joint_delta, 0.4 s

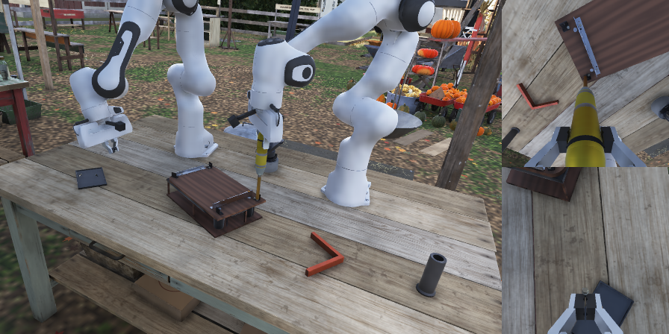R joints -17 2 3 150 40 43 48, 459 -408 136, 1 45 -89, 100 -8 -3, 2. L joints 37 -22 -3 150 -1 53 -11, 386 137 279, -1 1 -100, -72 -70 0, 34. Camera 1263 511 648, -82 -38 -43, -45 89 8

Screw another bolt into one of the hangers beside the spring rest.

R483516492484642676360498 L499504502507496488502466
